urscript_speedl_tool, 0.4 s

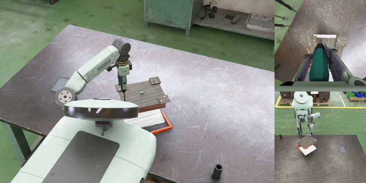R -88 1128 1246, 0 100 -1, -28 0 96, 27. Base. Camera 1448, -1 69 73, 100 1 0

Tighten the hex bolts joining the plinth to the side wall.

speedl(in_tool([0.000, 0.000, 0.000, 0.00, 0.00, 0.00]), a=5)
rq_move(255)
set_base([0.000, 0.000, 0.000])
